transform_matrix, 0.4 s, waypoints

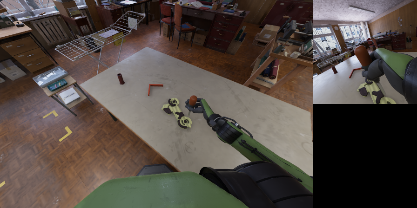R 435 -203 993, 48 69 -55, 88 -40 27, 2, tips 14 45 122, 23 62 123, 6 60 123, -10 45 58. Base. Head -5 54. Camera 124 -7 1459, 59 -5 -81, -9 -100 0
matrix: 0.033 0.878 0.477 0.435 0.611 -0.396 0.685 -0.203 0.791 0.269 -0.550 0.993; gripper: 0.002; thumb: 0.014 0.045 0.122; index: 0.023 0.062 0.123; middle: 0.006 0.060 0.123; ring: -0.010 0.045 0.058
base: 0.000 0.000 0.000
head: -0.086 0.941

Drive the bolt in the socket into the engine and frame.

matrix: 0.046 0.873 0.486 0.436 0.612 -0.409 0.676 -0.206 0.789 0.266 -0.553 0.992; gripper: 0.000; thumb: 0.012 0.064 0.113; index: 0.022 0.056 0.121; middle: 0.006 0.052 0.119; ring: -0.010 0.043 0.058
base: 0.000 0.000 0.126
